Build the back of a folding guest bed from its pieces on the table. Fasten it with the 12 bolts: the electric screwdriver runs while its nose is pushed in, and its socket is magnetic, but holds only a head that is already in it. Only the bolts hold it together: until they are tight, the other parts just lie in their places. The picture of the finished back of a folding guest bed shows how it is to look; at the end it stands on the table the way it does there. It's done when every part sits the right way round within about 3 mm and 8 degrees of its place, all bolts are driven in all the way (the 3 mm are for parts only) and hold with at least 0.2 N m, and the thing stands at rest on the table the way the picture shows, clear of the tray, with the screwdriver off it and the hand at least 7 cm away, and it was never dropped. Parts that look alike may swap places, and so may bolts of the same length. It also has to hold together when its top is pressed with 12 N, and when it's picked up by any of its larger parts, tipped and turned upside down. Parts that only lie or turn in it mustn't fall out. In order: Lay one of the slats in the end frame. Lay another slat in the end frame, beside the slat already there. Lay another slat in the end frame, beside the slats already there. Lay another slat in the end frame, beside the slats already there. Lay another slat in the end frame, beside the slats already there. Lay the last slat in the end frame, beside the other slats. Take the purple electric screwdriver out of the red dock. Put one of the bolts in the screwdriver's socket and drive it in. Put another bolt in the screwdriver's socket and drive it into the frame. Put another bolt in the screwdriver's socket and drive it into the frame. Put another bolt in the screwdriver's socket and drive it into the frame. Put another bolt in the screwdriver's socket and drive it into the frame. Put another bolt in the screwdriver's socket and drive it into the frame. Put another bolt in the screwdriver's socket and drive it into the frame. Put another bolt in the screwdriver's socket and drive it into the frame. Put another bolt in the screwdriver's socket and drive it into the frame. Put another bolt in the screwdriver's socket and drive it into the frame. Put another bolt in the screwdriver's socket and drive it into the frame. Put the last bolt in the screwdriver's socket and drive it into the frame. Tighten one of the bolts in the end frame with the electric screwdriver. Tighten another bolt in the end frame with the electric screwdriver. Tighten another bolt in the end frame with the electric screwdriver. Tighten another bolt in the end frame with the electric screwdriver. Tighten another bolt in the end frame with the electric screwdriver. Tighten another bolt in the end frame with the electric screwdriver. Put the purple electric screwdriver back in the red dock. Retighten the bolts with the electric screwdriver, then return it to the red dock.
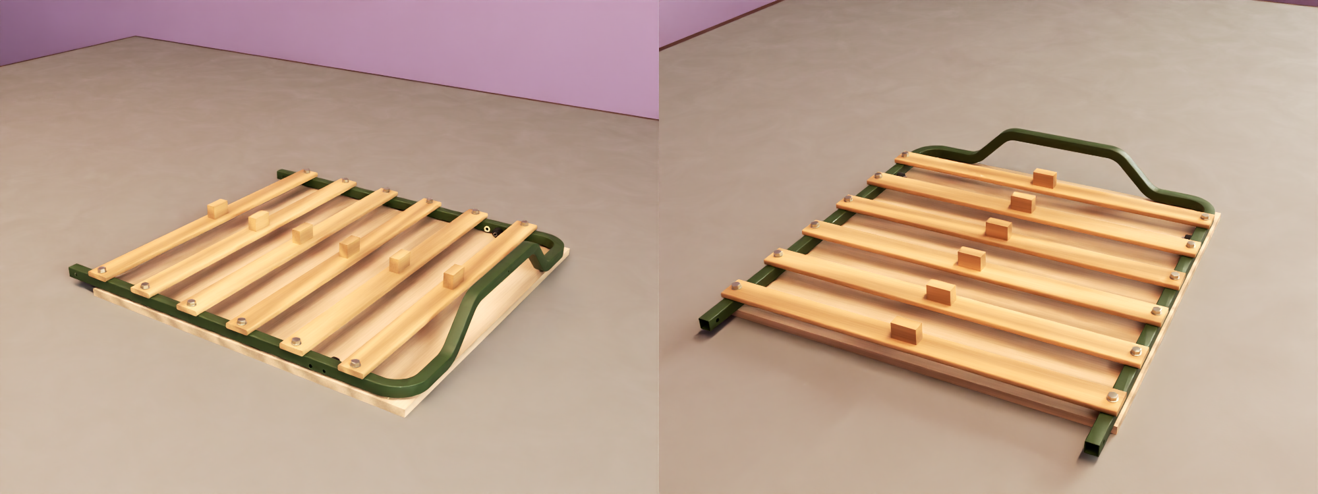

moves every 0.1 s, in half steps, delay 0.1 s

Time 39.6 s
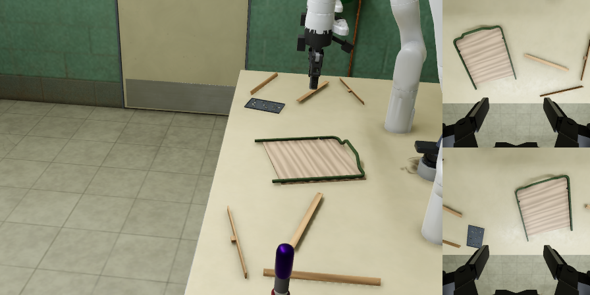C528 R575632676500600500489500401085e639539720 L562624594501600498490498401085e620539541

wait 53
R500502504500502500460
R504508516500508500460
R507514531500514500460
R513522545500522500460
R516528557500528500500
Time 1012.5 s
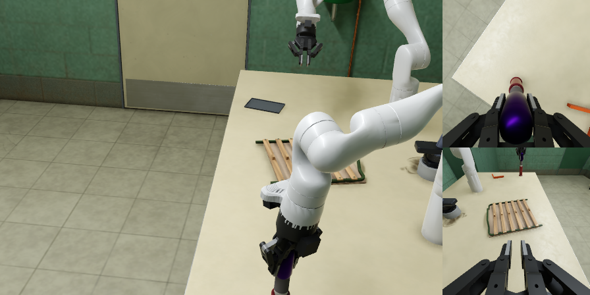C528 R572651710492556417401501510015e645562771 L532666453490597520586498552036e616578461

L498426502
L496414502
L500408498
L500408500
L500410502e486488518
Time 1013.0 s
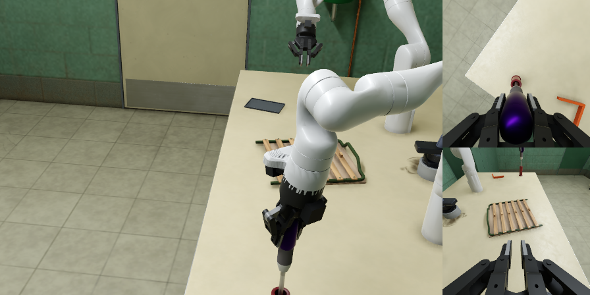C528 R572651710492556417401501510015e645562771 L532646453490597520586498552036e615572466

L502422514
L508444533
L514468559
L525488578
L530502591
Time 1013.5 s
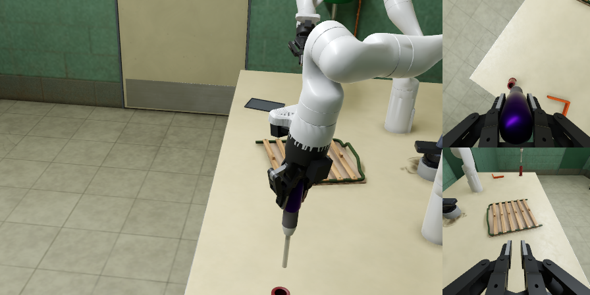C528 R572651710492556417401501510015e645562771 L535631463490598520586498552036e616566472

L529508599
L529508601e546458537
L531508601
L531506599
L529506597
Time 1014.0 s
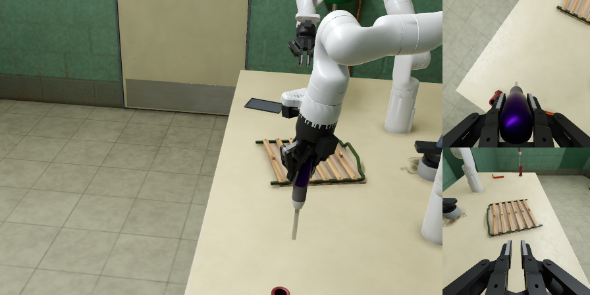C528 R572651710492556417401501510015e645562771 L542633487490598520586499552036e629553482

L529508599
L531512599
L531512599e525474546
L531510597
L533508597
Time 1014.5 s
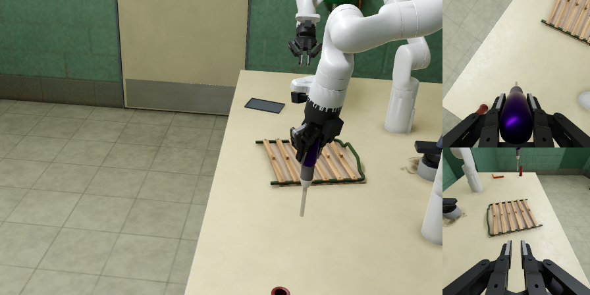C528 R572651710492556417401501510015e645562771 L551637516490598520586498552036e636545496

L531508599
L531508599
L533508597
L531506599
L529508599e509488543
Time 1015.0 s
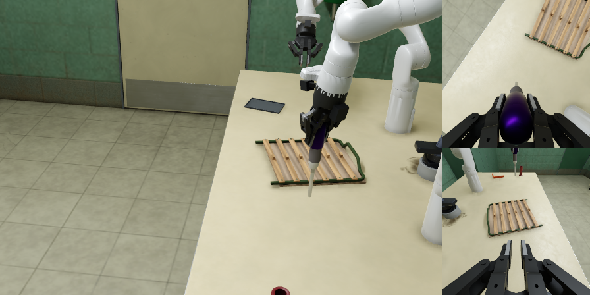C528 R572651710492556417401501510015e645562771 L558640540490598520586498552036e641539511

L529510599
L531512599
L531508601
L529508601
L529510601
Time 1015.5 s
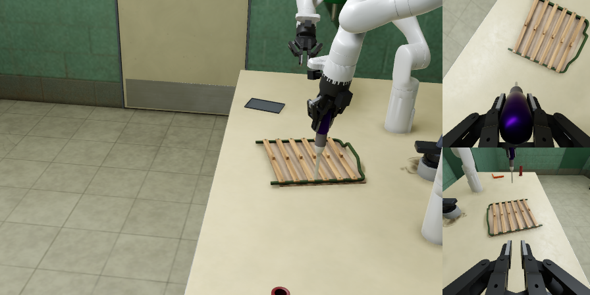C528 R572651710492556417401501510015e645562771 L567643570490598520586498552036e641536522

L527512600
L527512600
L527508600
L529506601
L531506603
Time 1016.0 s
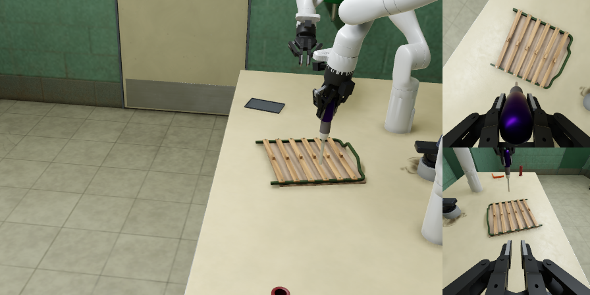C528 R572651710492556418401501510015e645562771 L575647597490598519586498552036e631537527

L531508603e438514541
L529508603
L527508602
L527508602
L527508602
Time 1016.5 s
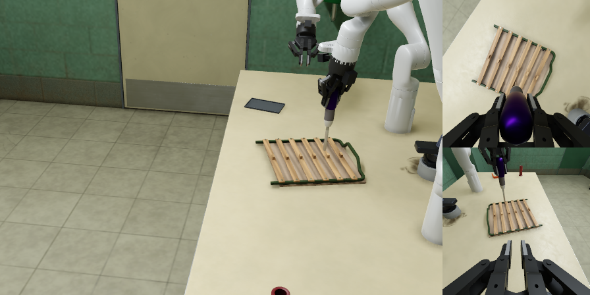C528 R572651710492556417401501510015e645562771 L582649622490598519586498552036e615540540

L527510602
L527510600
L529510597e471530582
L528508595
L528510595
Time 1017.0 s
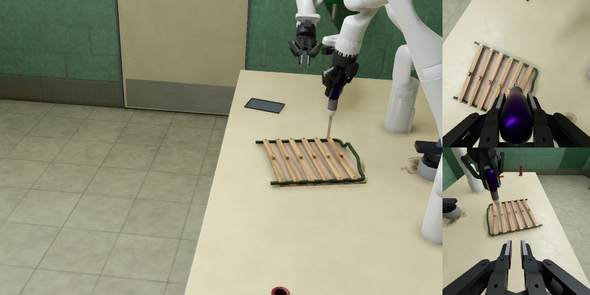C528 R572651710492556417401501510015e645562771 L590653651490598519586498552036e604548561

L526512588
L520518570
L511522547
L504526522
L501520506
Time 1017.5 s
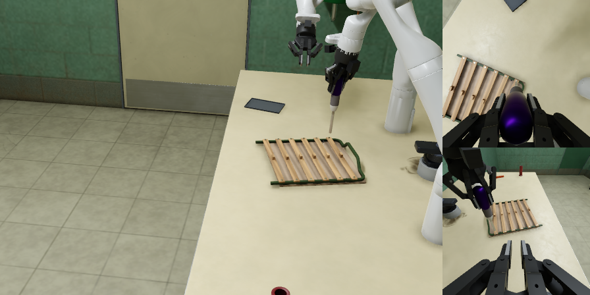C528 R572651710492556417401501510015e645562771 L596658670490598519586499552036e602556580

hold
hold
hold
hold
hold
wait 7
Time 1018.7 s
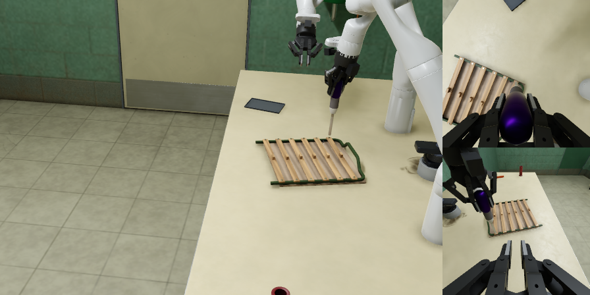C528 R572651710492556417401501510015e645562771 L596660670490597520586498552036e602556581

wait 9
L500500500
L500502500
L500504498
L500506498
L498504498
L498504498
L500502500
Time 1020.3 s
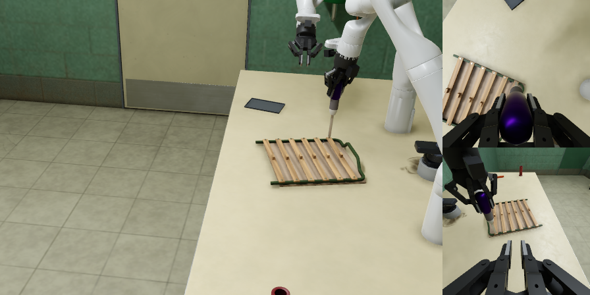C528 R572651710492556417401501510015e645562771 L595662670490597520586498552036e601557582

L500502500
L502502500
hold
L500502500
L500504500
